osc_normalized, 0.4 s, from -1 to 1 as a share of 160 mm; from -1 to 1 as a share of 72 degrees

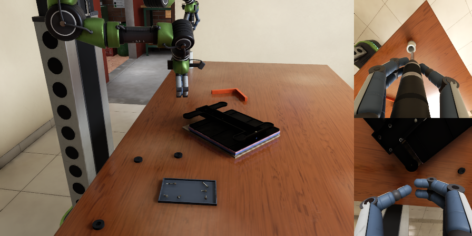R 333 -41 126, 2 -5 -100, 34 -94 5, 5, tips 0 -11 129, 12 11 130, -12 11 130. L 176 785 247, -1 0 -100, 65 76 -1, 20, tips 0 19 145, 12 -17 146, -12 -19 146. Base. Camera 600 -1011 511, -25 87 -42, 96 27 -2

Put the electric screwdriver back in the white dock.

[0.000, 0.000, 0.000, 0.000, 0.000, 0.000, 0.92, 0.000, 0.000, 0.000, 0.000, 0.000, 0.000, 0.000, 0.000, 0.000, -0.027, -0.003, -0.057, 0.000, 0.000, 0.000, 0.93, 0.000, 0.000, 0.000, 0.000, 0.000, 0.000, 0.000, 0.000, 0.000, 0.000, 0.000, 0.000]
